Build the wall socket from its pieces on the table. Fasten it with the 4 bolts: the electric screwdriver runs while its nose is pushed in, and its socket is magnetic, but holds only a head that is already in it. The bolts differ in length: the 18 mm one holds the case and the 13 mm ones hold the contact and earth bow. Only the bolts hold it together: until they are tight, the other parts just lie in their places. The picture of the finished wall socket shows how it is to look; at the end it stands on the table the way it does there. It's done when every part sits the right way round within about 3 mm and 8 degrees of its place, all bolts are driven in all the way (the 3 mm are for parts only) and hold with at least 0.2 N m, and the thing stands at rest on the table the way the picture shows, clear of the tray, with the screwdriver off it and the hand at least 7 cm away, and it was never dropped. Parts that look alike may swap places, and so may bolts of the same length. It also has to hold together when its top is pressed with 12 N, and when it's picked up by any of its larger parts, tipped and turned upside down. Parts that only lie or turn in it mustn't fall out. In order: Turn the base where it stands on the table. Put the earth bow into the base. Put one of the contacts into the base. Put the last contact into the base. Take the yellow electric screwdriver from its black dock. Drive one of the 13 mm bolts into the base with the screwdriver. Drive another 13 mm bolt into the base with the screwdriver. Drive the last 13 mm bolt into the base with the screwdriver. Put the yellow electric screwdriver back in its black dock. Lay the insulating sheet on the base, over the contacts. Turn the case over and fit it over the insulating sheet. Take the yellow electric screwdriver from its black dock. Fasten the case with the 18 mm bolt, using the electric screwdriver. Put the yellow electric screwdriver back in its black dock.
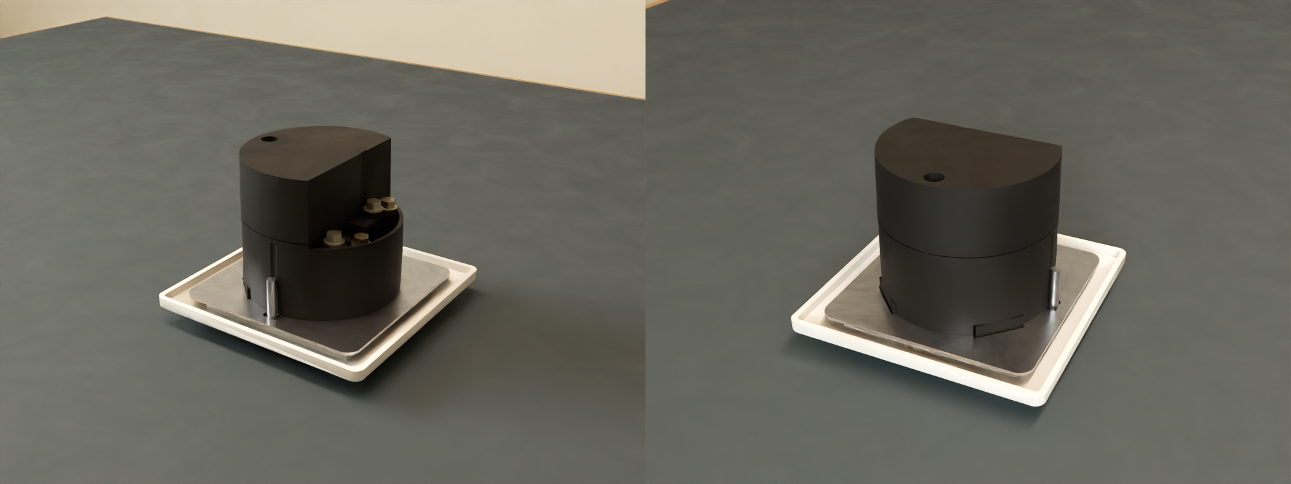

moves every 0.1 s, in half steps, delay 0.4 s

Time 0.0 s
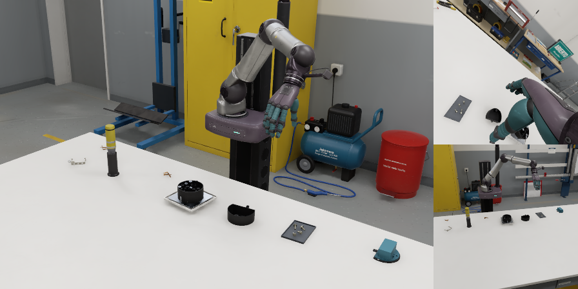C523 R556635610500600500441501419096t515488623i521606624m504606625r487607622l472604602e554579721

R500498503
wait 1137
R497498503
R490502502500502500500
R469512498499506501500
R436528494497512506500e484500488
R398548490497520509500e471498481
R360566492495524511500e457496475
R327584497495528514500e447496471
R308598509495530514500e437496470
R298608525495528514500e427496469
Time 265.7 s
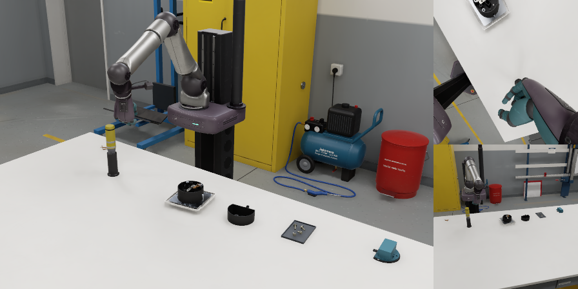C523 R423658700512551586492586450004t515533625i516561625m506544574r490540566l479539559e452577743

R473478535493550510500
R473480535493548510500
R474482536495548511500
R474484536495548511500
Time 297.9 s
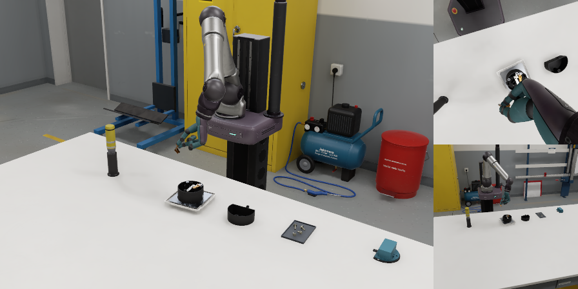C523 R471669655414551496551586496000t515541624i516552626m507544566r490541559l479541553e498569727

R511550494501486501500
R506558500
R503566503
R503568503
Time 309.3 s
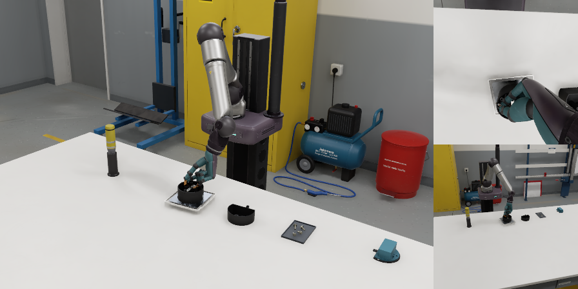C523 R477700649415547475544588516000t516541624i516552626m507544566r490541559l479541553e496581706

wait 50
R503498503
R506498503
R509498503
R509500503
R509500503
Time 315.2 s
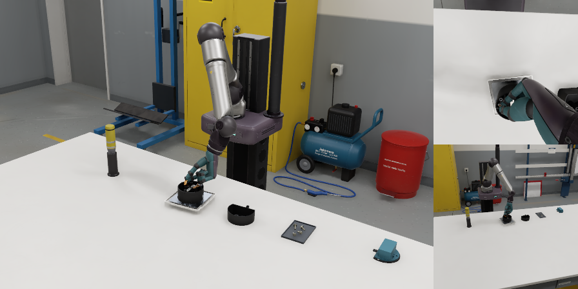C523 R478700649415547475544588516000t515541625i516552626m507544566r490541559l479541553e497581706

Rt499500500i500501500
Rt500498500i500502500
Rt500495500i500504500
Rt500494500i499505500m500500502r500500502l500500502
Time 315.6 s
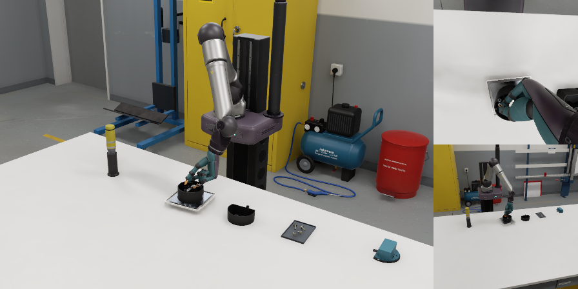C523 R479700649415547475544588516000t516540625i516553626m507544565r490541559l479541553e497581706

Rt500497500i500503500m500500503r500499504l500500503
Ri499503500m500498506r500499505l500499504
Rt500501499m499501509r500499504l500499504
Rm499502509r500500503l500499503
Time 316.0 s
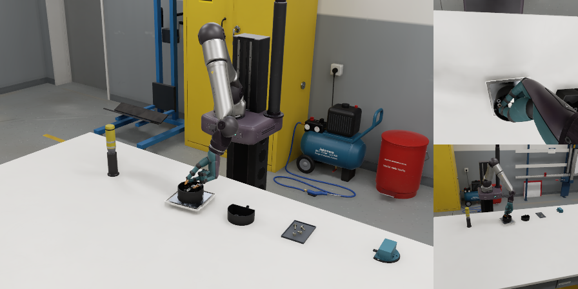C523 R480700649415547475544588516000t515538625i516555626m507543565r490541559l479541553e497581705

Rm499503508
Rm500504507
Ri500499500m500505507
hold
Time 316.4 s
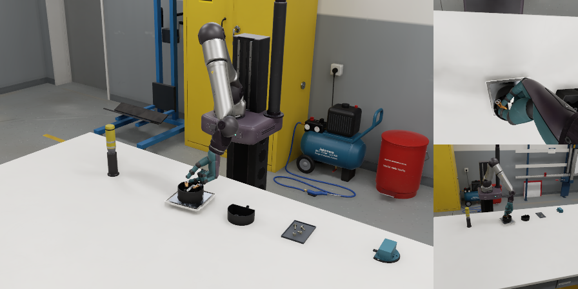C523 R480700649415547475544588516000t515535625i516557625m507541570r490540564l479540558e497581706

R496500502500500503500
Rm500502502
Rm500502502
Rm500501500
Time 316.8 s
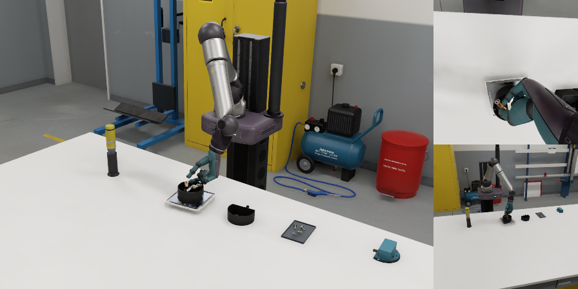C523 R480699649416548475545588516000t515536624i516558626m506541575r490540566l479539559e497581706

Rm500500499
Rm500500498
Rm500499498
Rm500499497
hold
R494498503
R496498507
R497496511m500499499
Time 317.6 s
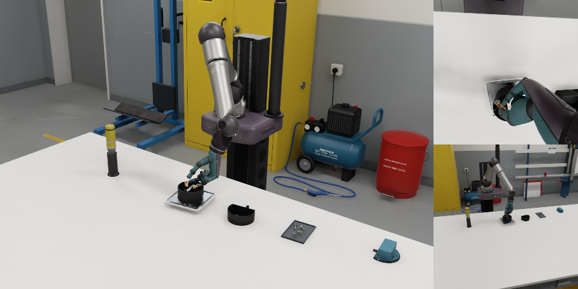C523 R481700649416547475544588516000t515536624i516557626m506545577r490540566l479539559e497581706

R499496516m500499498
R503494517
R508488518m500499499
R510482518
R515476517m500500501
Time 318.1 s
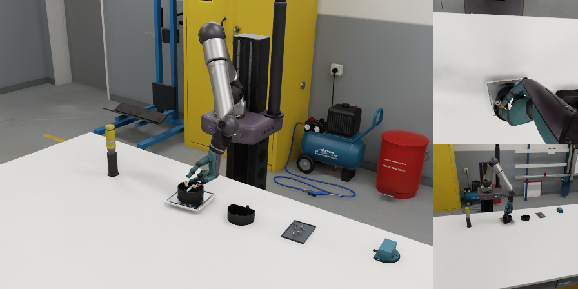C523 R480699650415547475544588516000t515536624i516557626m506544575r490540566l479539559e497581706

R514472514
R513474510
R512478508
R507486504
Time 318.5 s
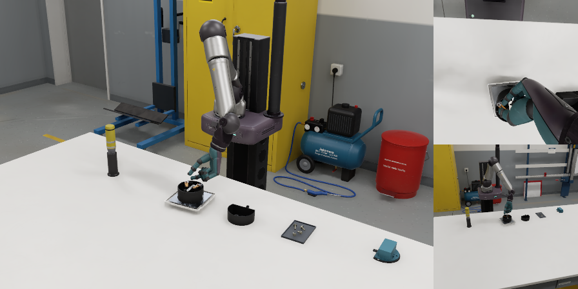C523 R481698652415547475544588516000t515536624i516557626m506544574r490540566l479539559e498579708

hold
hold
R500498503
hold
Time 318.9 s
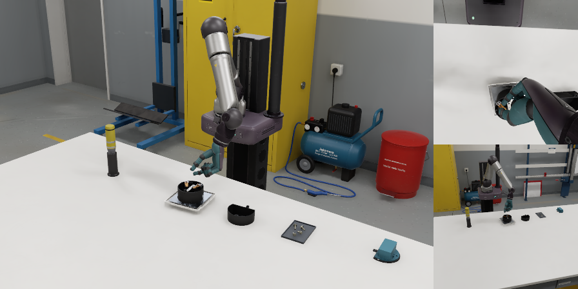C523 R484694654415547475544588516000t515536624i516557626m506544575r490540566l479539559e499577711

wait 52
R500498503t499495500i499505500
R500490503t499483500i499517500
R500478503t500472500i499528500
R500454503t501466500i499535499
R500430503t500467499i500532498
